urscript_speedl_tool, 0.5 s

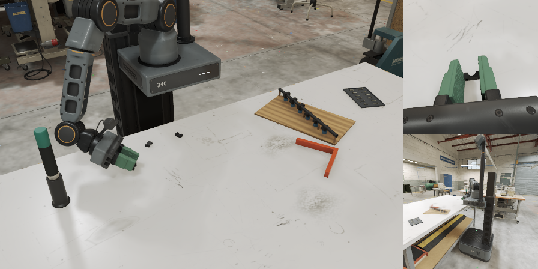R -203 678 858, 89 42 -16, -15 -6 -99, 23. Base. Camera 732, 0 57 82, 100 1 0

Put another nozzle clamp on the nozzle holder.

speedl(in_tool([0.087, -0.101, 0.122, 0.45, 0.02, -0.99]), a=5)
rq_move(255)
set_base([0.000, 0.000, 0.000])
